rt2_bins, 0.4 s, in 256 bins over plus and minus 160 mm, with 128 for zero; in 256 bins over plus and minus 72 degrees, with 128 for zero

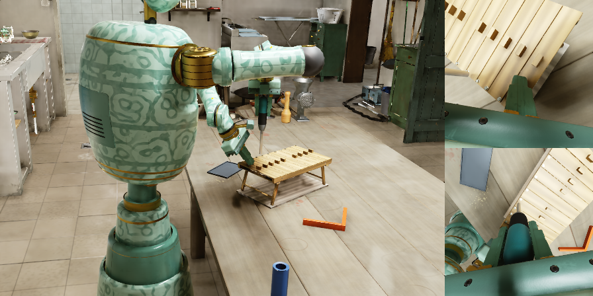R 429 -140 1045, 0 0 -100, 71 -71 0, 31. L 336 -177 892, 50 -29 -82, -85 -32 -41, 0. Base. Camera -816 -1275 1507, 64 69 -34, 74 -67 2

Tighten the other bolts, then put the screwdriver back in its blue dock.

0 136 128 125 128 128 128 255 128 128 128 128 128 128 251 128 128 128
